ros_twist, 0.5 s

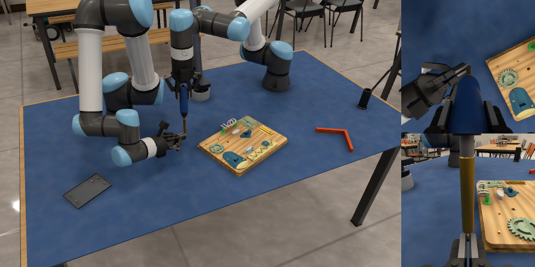R 363 -241 78, -34 91 -23, 94 35 0, 2. L 355 -220 273, 0 0 -100, 14 99 0, 32. Camera 1337 -579 925, -71 31 -63, 40 92 1

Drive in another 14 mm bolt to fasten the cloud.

right_twist: {linear: {x: 0.000, y: 0.000, z: 0.000}, angular: {x: 0.00, y: 0.00, z: 0.00}}
right_gripper: {position: 0.000}
left_twist: {linear: {x: 0.006, y: -0.002, z: 0.001}, angular: {x: 0.00, y: 0.01, z: 0.63}}
left_gripper: {position: 0.000}
